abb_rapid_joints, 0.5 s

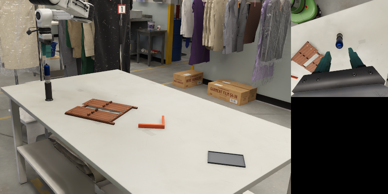R joints -30 74 -88 69 -106 86 -76, 538 527 284, 0 -1 -100, 8 100 -1, 56. Torso joints 605. Base. Camera -189 -1248 644, 61 72 -32, 77 -64 3
MoveAbsJ [-30.0,73.7,-88.2,68.9,-105.7,86.1,-76.2], vmax, fine, tool0;
g_MoveTo 56.0;
Set_torso [604.7];
Set_base [0.0,0.0,0.0];

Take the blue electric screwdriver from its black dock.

MoveAbsJ [-31.4,69.3,-90.8,64.2,-108.5,80.4,-78.1], vmax, fine, tool0;
Set_base [-0.1,0.3,0.0];
